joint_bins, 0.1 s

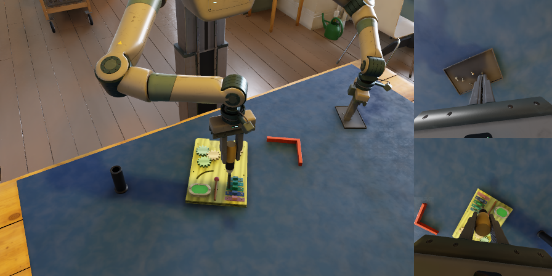R joints 59 44 -69 102 -112 92 65, 591 -262 940, 1 0 -100, -20 -98 -1, 34. L joints 35 55 -62 93 64 -74 -98, 504 392 776, -6 -7 -100, 74 -68 1, 2. Torso joints 846. Base. Camera 1206 -673 1736, -64 34 -69, 47 88 0

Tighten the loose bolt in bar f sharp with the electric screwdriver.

128 128 128 128 128 128 128 1 128 128 128 128 128 128 128 0 128 128 128 128
